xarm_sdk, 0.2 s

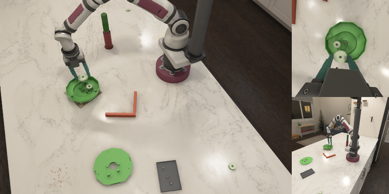R 430 -73 78, -10 1 -100, 98 -18 -10, 46. Camera 464 763 943, -23 -56 -80, -92 39 -1
arm.set_servo_cartesian([429.8, -72.7, 77.9, -174.3, 0.3, 79.7])
arm.set_gripper_position(491)

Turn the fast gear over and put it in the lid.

arm.set_servo_cartesian([430.2, -73.5, 63.7, -174.5, 0.1, 80.6])
arm.set_gripper_position(387)
